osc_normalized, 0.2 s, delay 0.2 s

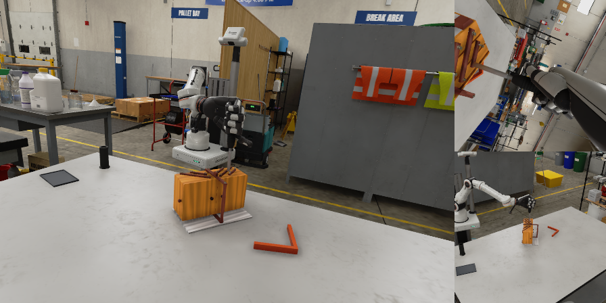R 642 633 310, 68 68 -27, -69 72 9, 0, tips 91 136 113, 31 51 90, 8 54 79, -17 57 82, -41 61 67. Base. Camera 1332 1049 503, -81 -51 -30, -56 82 10

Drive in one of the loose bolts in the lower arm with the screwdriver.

[0.005, 0.005, -0.002, 0.000, 0.000, 0.000, 1.00, 0.000, 0.000, 0.000, 0.000, 0.000, 0.000, 0.000, 0.000, 0.000, 0.000, 0.000, 0.000, 0.000, 0.000, 0.000, 0.000, 0.000, 0.000]
